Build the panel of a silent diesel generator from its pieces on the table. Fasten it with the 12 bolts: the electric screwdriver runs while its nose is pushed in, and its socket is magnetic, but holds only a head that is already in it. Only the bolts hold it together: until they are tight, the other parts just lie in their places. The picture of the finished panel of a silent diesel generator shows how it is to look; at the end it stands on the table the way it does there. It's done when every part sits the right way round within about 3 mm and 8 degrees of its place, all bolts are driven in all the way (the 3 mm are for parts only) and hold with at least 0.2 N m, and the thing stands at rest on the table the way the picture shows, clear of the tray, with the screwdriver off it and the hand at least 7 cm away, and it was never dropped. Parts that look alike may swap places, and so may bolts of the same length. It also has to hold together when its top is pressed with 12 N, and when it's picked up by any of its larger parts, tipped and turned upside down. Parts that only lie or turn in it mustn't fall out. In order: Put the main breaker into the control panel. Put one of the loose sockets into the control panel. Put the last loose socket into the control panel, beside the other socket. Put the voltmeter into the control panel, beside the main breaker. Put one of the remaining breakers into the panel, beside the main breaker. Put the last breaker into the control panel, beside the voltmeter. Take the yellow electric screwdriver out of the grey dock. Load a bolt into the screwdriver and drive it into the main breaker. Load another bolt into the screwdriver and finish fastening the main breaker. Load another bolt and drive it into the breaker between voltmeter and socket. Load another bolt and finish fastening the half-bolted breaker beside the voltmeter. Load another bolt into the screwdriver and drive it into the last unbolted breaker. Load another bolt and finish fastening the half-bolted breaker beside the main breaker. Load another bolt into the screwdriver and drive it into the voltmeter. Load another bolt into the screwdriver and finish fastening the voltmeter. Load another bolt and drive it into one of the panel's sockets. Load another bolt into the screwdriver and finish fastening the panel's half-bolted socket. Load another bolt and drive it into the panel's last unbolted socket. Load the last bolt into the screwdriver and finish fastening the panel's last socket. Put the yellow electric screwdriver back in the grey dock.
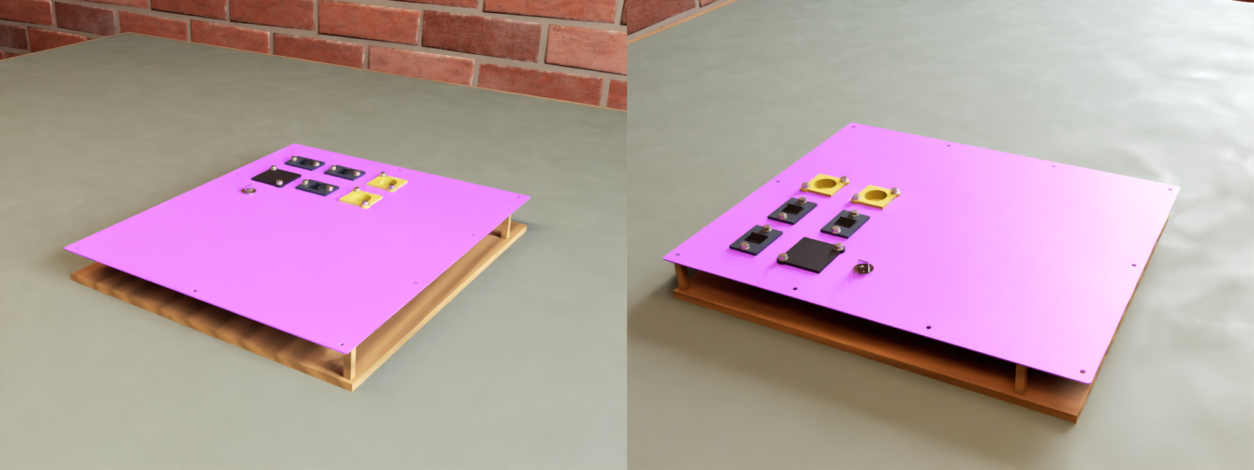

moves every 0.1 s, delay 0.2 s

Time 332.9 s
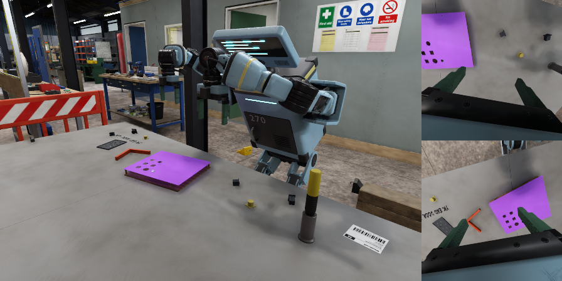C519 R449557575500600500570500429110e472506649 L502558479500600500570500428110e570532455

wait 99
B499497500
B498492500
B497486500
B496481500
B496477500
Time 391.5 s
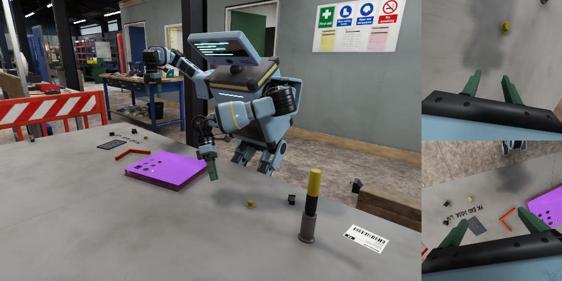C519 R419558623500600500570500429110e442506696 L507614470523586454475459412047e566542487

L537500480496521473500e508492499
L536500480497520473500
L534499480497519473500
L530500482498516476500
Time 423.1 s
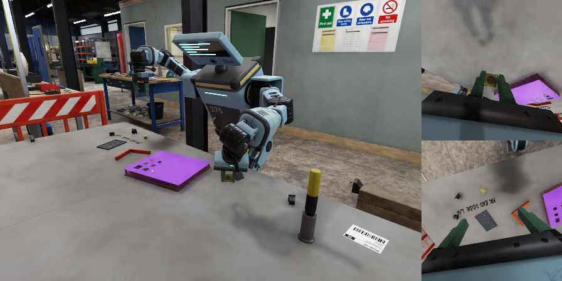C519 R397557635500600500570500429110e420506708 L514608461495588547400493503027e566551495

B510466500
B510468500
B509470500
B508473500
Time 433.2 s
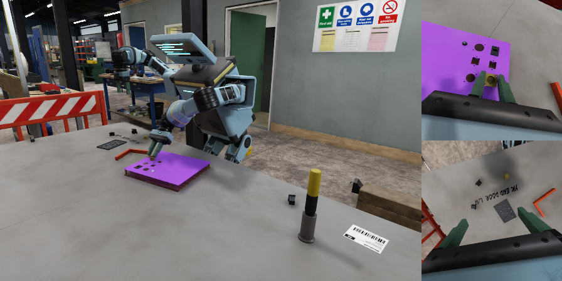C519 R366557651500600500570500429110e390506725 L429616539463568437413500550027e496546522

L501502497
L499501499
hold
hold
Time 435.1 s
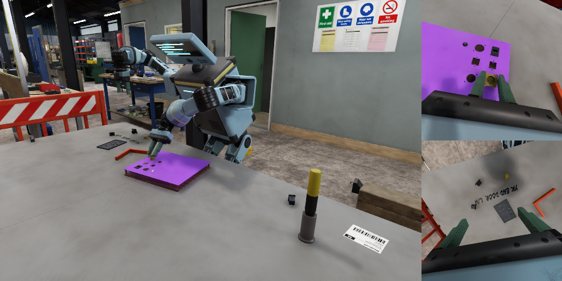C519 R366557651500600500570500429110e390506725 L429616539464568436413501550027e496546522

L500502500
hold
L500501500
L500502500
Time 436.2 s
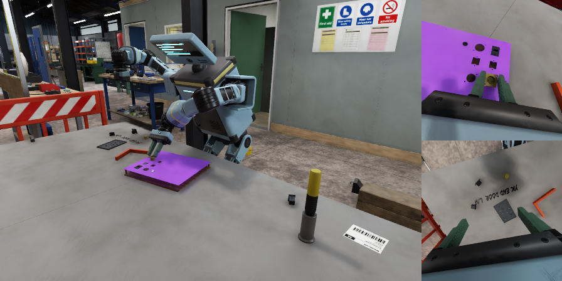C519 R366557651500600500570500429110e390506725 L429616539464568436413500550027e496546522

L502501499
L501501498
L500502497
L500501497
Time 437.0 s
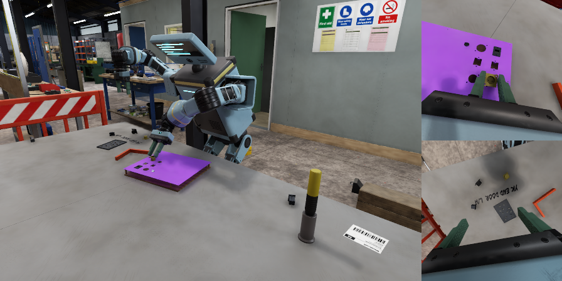C519 R366557651500600500570500429110e390506725 L430616538464568436413500550027e497546522

L499501500
L499501501
L498501501
L498501501
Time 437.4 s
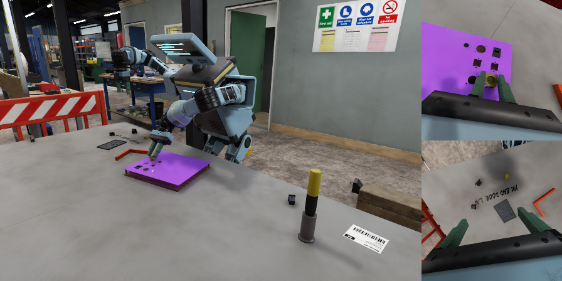C519 R366557651500600500570500429110e390506725 L430616537464568436413501550027e497546522

L498501502
L497501501
hold
L499501501
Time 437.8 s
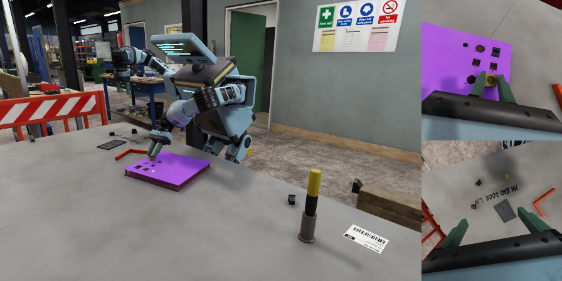C519 R366557651500600500570500429110e390506725 L429616538464568436413501550027e497546522

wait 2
L500501501
L500501502
L500501503
hold
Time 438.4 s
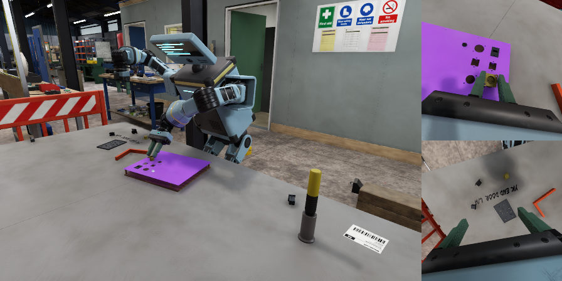C519 R366557651500600500570500429110e390506725 L429616538464568436413500550027e496546522

L501501502
hold
L501501501
L502501501
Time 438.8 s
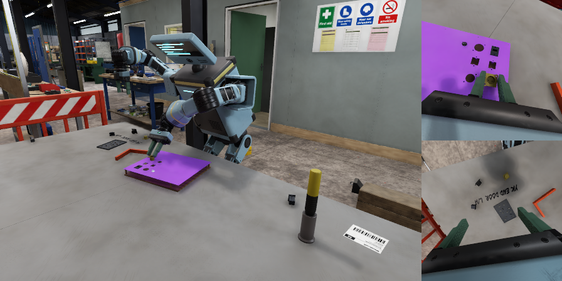C519 R366557651500600500570500429110e390506725 L429616539464568436413500550027e496546522

hold
hold
L502501500
hold
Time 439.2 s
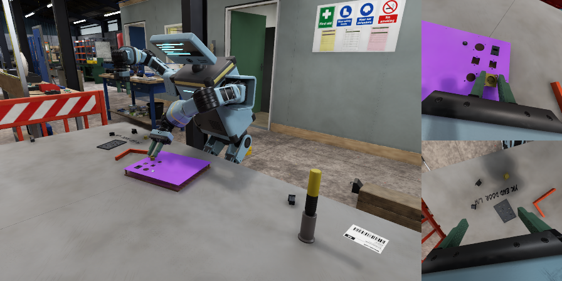C519 R366557651500600500570500429110e390506725 L429616539464568436413500550027e496546522

L502501499
L501501498
L501501498
L501501498
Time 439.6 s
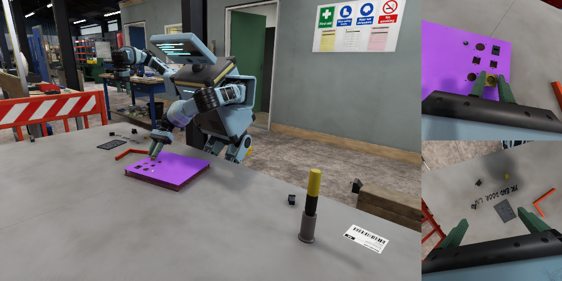C519 R366557651500600500570500429110e390506725 L430616539463568436413500550027e497546522

L501501497
L501501497
hold
L500501498
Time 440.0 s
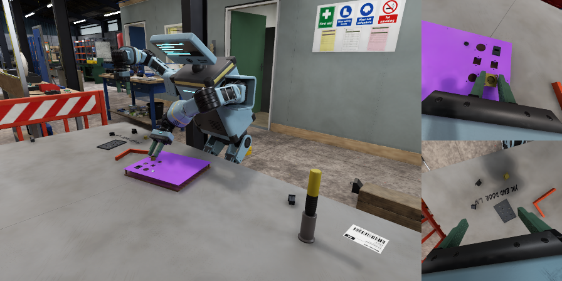C519 R366557651500600500570500429110e390506725 L430616538464568436413500550027e497546522

L499501497
hold
hold
hold
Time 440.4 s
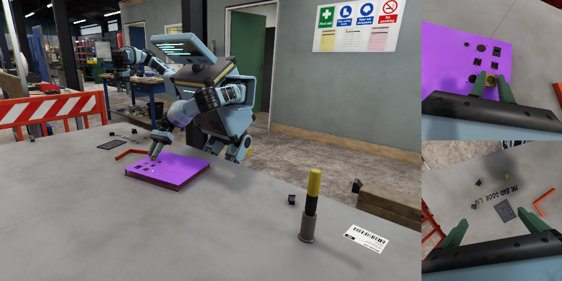C519 R366557651500600500570500429110e390506725 L430616538464568436413500550027e498546521

L499501498
L498501498
L498501499
L498501499
L498501500
L497501501
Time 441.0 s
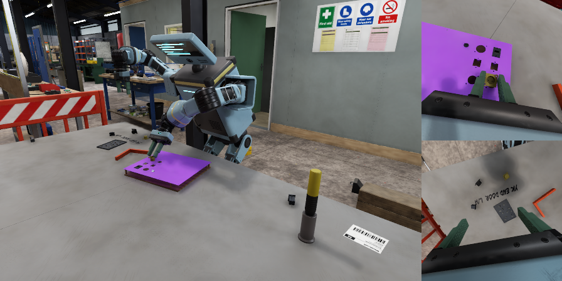C519 R366557651500600500570500429110e390506725 L429616537464568436413501550027e497546522

hold
L497500500
L498501501
L500501501
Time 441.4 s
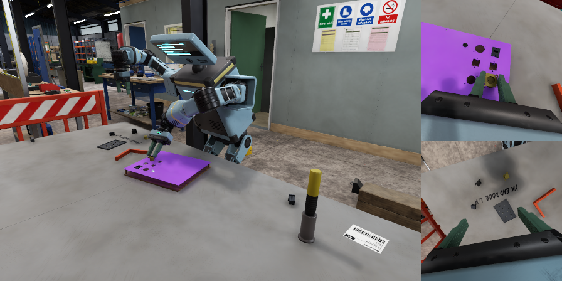C519 R366557651500600500570500429110e390506725 L429616538464568436413501550027e497546522

L501500501
L501501502
L501501502
L502501501
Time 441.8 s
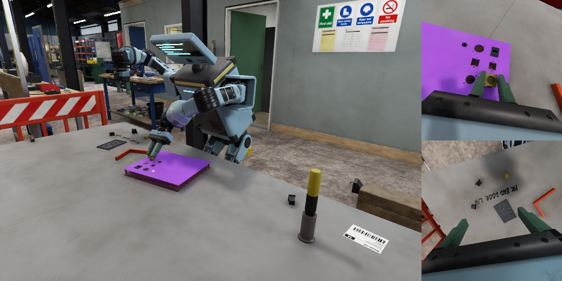C519 R366557651500600500570500429110e390506725 L429616538464568436413500550027e497546522

L502501501
hold
L502501499
hold
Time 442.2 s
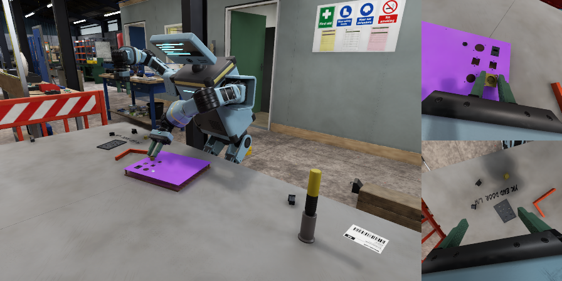C519 R366557651500600500570500429110e390506725 L429616539464568436413500550027e497547522

L500501499
L500501499500502499500
hold
L500501499500499500500
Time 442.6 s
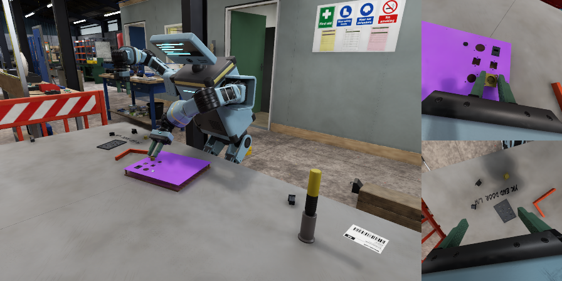C519 R366557651500600500570500429110e390506725 L429616538464568436413500550027e497547522

L500501498500496500500
hold
L499501500500501500500
L499501500500503500500
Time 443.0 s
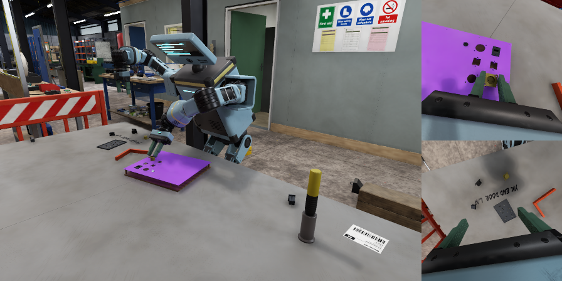C519 R366557651500600500570500429110e390506725 L429616538464568436413501549027e497547522

L499501499500503500500
L499501499500500500500
L499500499500497500500
L499501500500497500500
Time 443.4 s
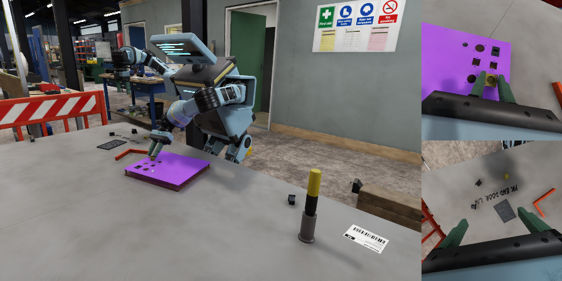C519 R366557651500600500570500429110e390506725 L429616538463568437414501551027e497546522

L499501500
L499501500501503500500
L500501501501504500500
L500501501500501500500
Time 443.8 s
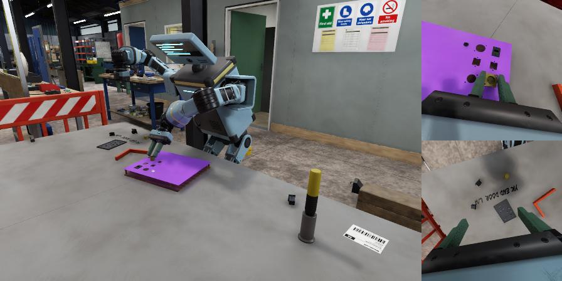C519 R366557651500600500570500429110e390506725 L429616538465568435413501549027e496547522

L501501501500497500500
L501501500500496500500
L501501500500499500500
L501501499501503500500
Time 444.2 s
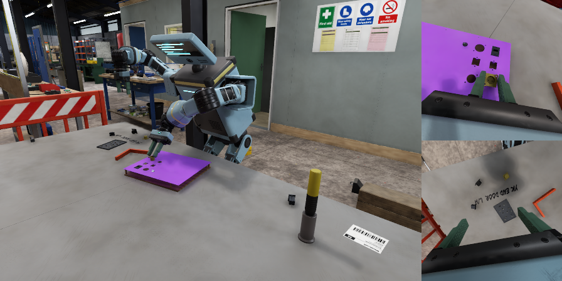C519 R366557651500600500570500429110e390506725 L429616538464568436413501550027e497547522

L501501499501504500500
hold
L500500499500498500500
L499501498500496499500
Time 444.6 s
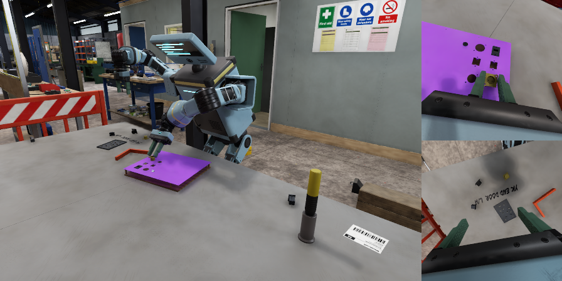C519 R366557651500600500570500429110e390506725 L430616538463568437414500551027e498547521

hold
L499501500500501500500
L498501501500504500500
hold
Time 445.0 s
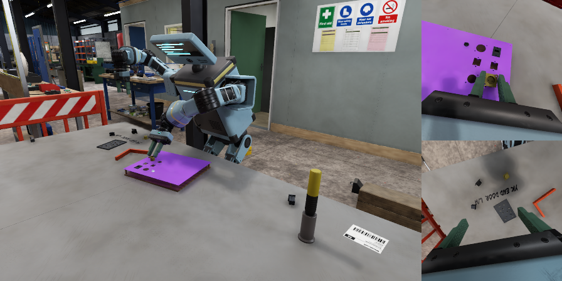C519 R366557651500600500570500429110e390506725 L429616538465568436413501549027e497547522

L499501501500500500500
L499501501500497500500
L499500501501497500500
L500501501501500501500
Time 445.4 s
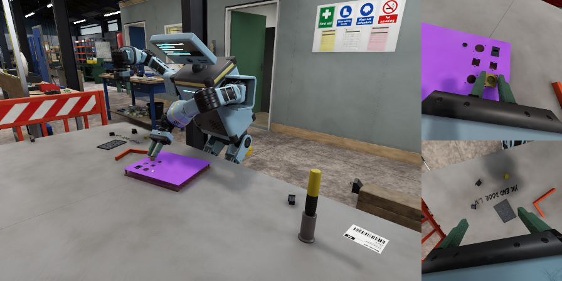C519 R366557651500600500570500429110e390506725 L429616538464568436414501551027e497547522

L500501501500503501500
L501501501500504500500
L502501500500501499500
L504501499500497499500
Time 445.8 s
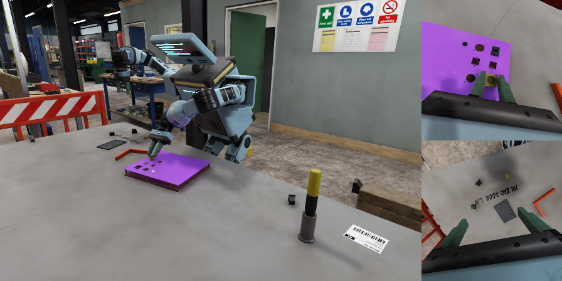C519 R366557651500600500570500429110e390506725 L429616539463568436414500550027e497547522

L504501499500496499500
L502501500500499500500
L500501499500502500500
L499501498501503500500
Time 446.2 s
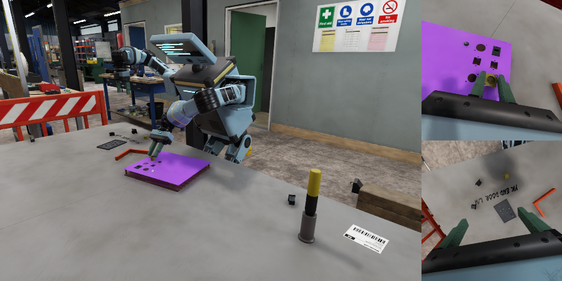C519 R366557651500600500570500429110e390506725 L430616539464568436413501549027e497547522

hold
L500501498500498499500
L499501498500496499500
L498501499500498500500
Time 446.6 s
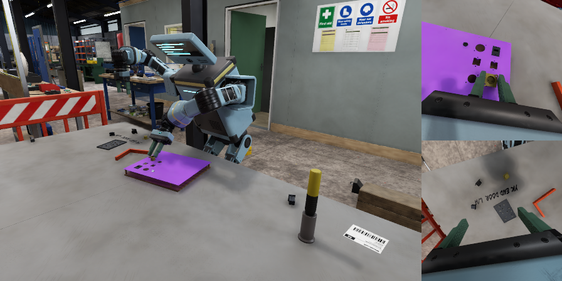C519 R366557651500600500570500429110e390506725 L430616538463568437414500551027e498547521

L499501500500502500500
L499501500500504500500
L500501501
L501500501500499500500
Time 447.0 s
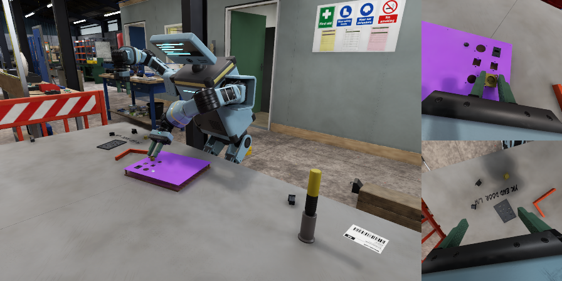C519 R366557651500600500570500429110e390506725 L429616538464568436413501549027e497547522

L501501500500497500500
L498501500500497500500
L499501499500500500500
L500501499501504500500
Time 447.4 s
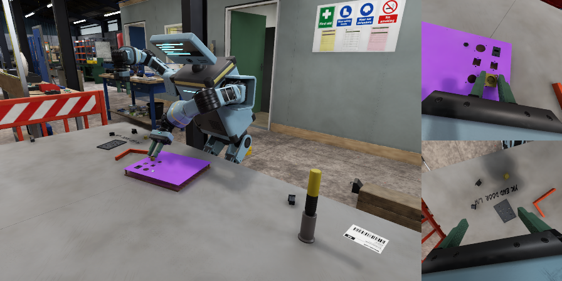C519 R366557651500600500570500429110e390506725 L430616538464568436413501550027e497547522

L499501499
L499501499500500500500
L499501499500497500500
L498500499500497500500
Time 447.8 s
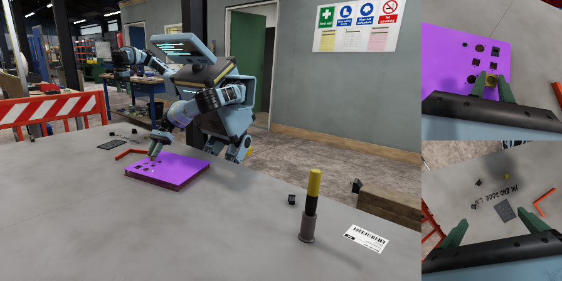C519 R366557651500600500570500429110e390506725 L429616538463568437414500551027e498547521

L498500500
hold
hold
hold
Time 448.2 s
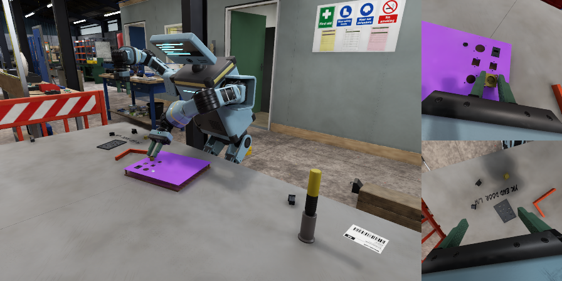C519 R366557651500600500570500429110e390506725 L429616538465568436413501549027e497548522

hold
Le553680529
L499500500500501500500
L512499482
L521500468
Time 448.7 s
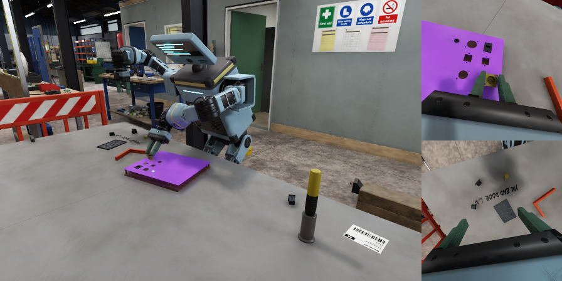C519 R366558651500600500570500429110e390506725 L424616545459569440417498555027e497556522

L522503471498492496500
L510501489
hold
L499498501
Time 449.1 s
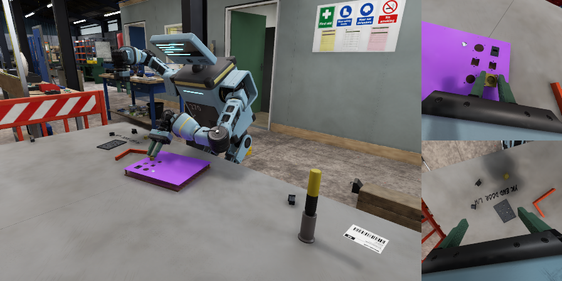C519 R367557651500600500570500429110e390506725 L429616538464569437414500550027e510592529

L500498500
hold
hold
hold
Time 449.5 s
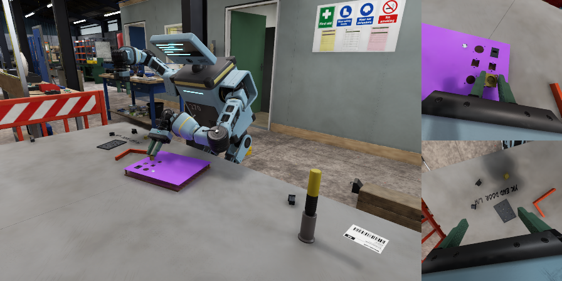C519 R366557651500600500570500429110e390506725 L429615538464569437413501550027e510592529

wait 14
L501500501
L501501502500500501500
L500502501
L500504500
L500504500
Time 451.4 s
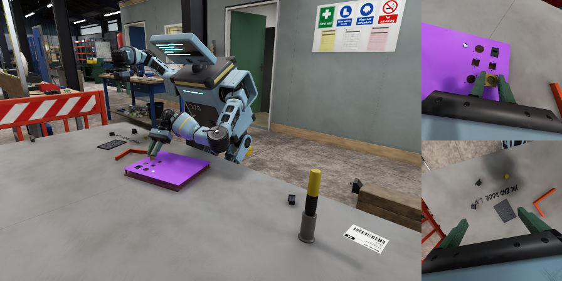C519 R366557651500600500570500429110e390506725 L429615539464569437413500550027e510592529

L499504500
L499505500
L500500500
hold
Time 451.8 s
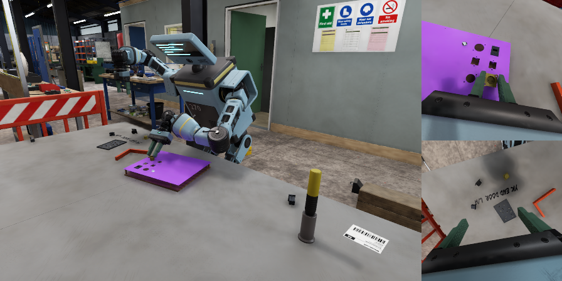C519 R366557651500600500570500429110e390506725 L429616539464568437413500550027e510593529

hold
hold
hold
hold
hold
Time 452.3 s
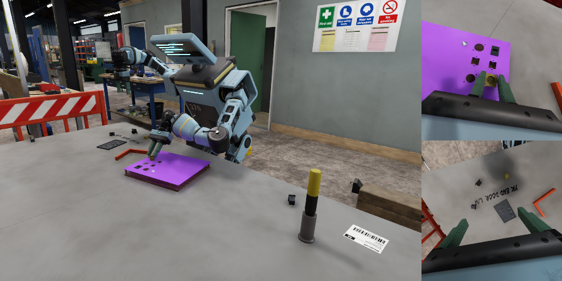C519 R366557651500600500570500429110e390506725 L429616539464569437413500550027e510593529

hold
L499501500
hold
hold
L500502500
hold
L500501499
L499501499
hold
L499501500
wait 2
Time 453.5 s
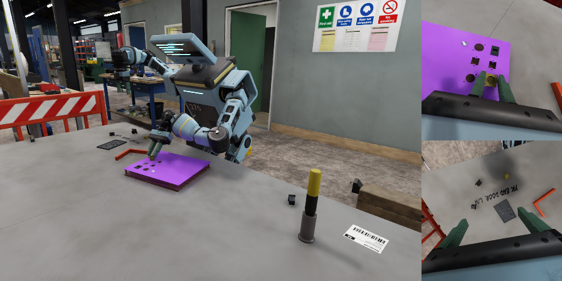C519 R366557651500600500570500429110e390506725 L429616539464569437413500550027e510593529

L500501500
hold
L500501500
L500501500
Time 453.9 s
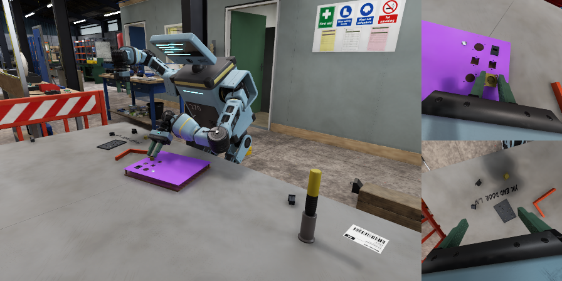C519 R366557651500600500570500429110e390506725 L429617539464569437413500550027e510593529

L500502500
L500502500500499500500
hold
L500501500
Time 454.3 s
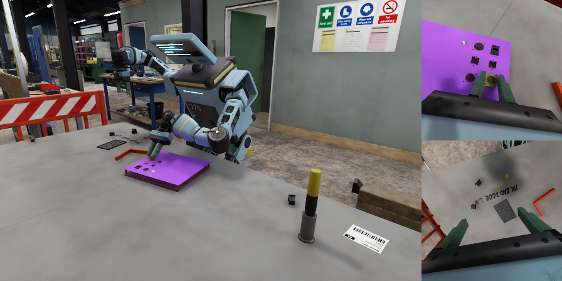C519 R366557651500600500570500429110e390506725 L429617539464569437413500550027e511593529

L500502500
hold
L500501500
L500501500
